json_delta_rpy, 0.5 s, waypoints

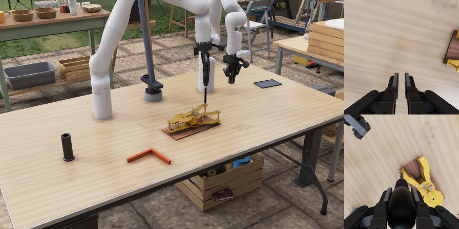R 349 109 261, 5 10 -99, 86 -50 -1, 34. L 338 286 171, 0 0 -100, 20 -98 0, 11. Camera 1775 -952 876, -77 47 -44, 52 85 -1

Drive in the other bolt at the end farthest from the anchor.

{"right": {"position": {"x": -0.8, "y": 0.3, "z": -1.5}, "rotation": {"roll": -0.1, "pitch": 0.3, "yaw": 0.0}, "grip": 0.28}, "left": {"position": {"x": 0.0, "y": 0.0, "z": 0.1}, "rotation": {"roll": 0.0, "pitch": -0.3, "yaw": 0.2}}}
